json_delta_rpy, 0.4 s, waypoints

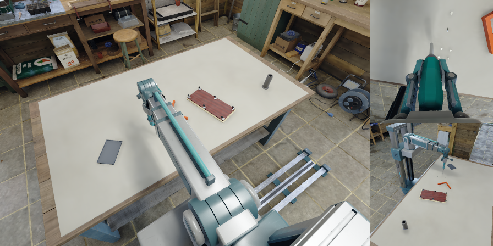R 601 -50 152, -2 0 -100, 25 -97 -1, 28. Base. Camera 18 130 902, 51 -33 -79, -54 -84 0

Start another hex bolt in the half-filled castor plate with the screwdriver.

{"arm": {"position": {"x": -12.3, "y": -4.8, "z": -5.6}, "rotation": {"roll": 0.7, "pitch": 0.2, "yaw": 0.0}, "grip": 0.00}}
